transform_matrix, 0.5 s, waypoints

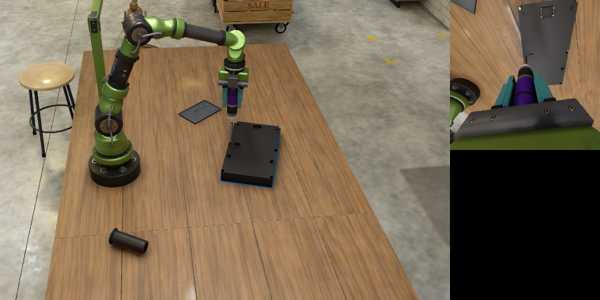R 401 55 974, -2 -5 -100, 97 -22 -1, 38. Camera 143 -1389 1902, 13 78 -61, 99 -14 3
matrix: 0.223 0.974 -0.024 0.401 0.973 -0.224 -0.055 0.055 -0.059 -0.011 -0.998 0.974; gripper: 0.038

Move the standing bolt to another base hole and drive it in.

matrix: 0.363 0.931 -0.032 0.398 0.930 -0.364 -0.050 0.059 -0.058 -0.012 -0.998 0.986; gripper: 0.029
